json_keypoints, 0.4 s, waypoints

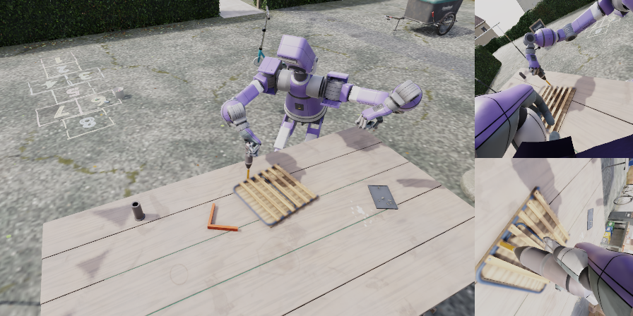R 696 -56 188, 76 13 -63, -46 80 -39, 0, tips 69 94 79, 21 40 86, 5 39 75, -12 43 47. L 431 390 312, 1 0 -100, -36 93 0, 4, tips 18 -33 107, 18 -61 108, 6 -43 74, -10 -40 66. Base. Camera 1641 343 1063, -69 -33 -64, -42 91 -1
{"right": {"points": [604.2, -71.4, 263.5, 700.6, -63.7, 191.7, 691.4, -47.7, 183.9], "thumb": [69.2, 93.7, 78.9], "index": [21.0, 39.8, 86.3], "middle": [4.7, 39.4, 74.9], "ring": [-12.4, 42.6, 47.1]}, "left": {"points": [430.1, 389.7, 432.0, 426.4, 400.9, 312.0, 435.0, 378.3, 312.0], "thumb": [17.6, -33.0, 106.5], "index": [18.3, -61.3, 107.9], "middle": [6.1, -43.1, 74.3], "ring": [-9.8, -40.2, 66.0]}, "base": [0.0, 0.0, 0.000]}

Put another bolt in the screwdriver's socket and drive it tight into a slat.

{"right": {"points": [603.2, -70.3, 262.6, 699.3, -62.6, 190.5, 690.1, -46.6, 182.7], "thumb": [64.6, 95.4, 80.7], "index": [21.1, 38.4, 80.3], "middle": [5.0, 41.1, 69.3], "ring": [-13.1, 45.3, 46.4]}, "left": {"points": [429.8, 389.7, 432.1, 426.1, 401.0, 312.1, 434.7, 378.3, 312.1], "thumb": [17.6, -32.8, 106.6], "index": [18.4, -61.2, 107.9], "middle": [6.1, -42.9, 74.1], "ring": [-9.8, -40.2, 66.1]}, "base": [0.1, 0.0, 0.000]}
